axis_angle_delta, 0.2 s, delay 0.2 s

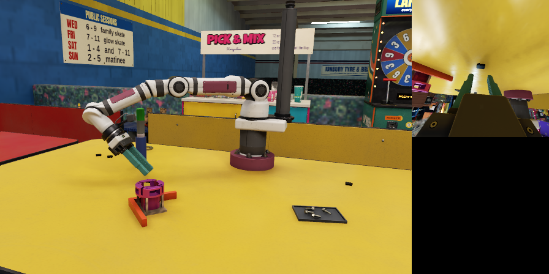R 322 -278 40, -12 70 -71, -99 -17 -1, 33. Camera 1145 196 340, -93 -31 -20, -32 95 2

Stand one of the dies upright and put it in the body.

position: 0.0 0.0 -0.3; rotation: -0.83 -0.35 -0.42 0.2
